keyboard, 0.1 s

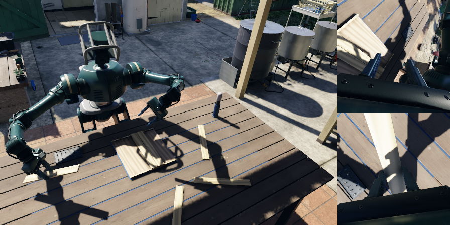R -514 967 739, 39 92 5, -3 7 -100, 39. L -79 827 1004, -69 71 -10, -67 -59 45, 59. Base. Camera 1104, 4 61 79, 100 -6 0

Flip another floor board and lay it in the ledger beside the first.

R> d19 r8 w9 k2 q3 l4 x11 L> a6 r2 s1 i4 q4 j5 z3
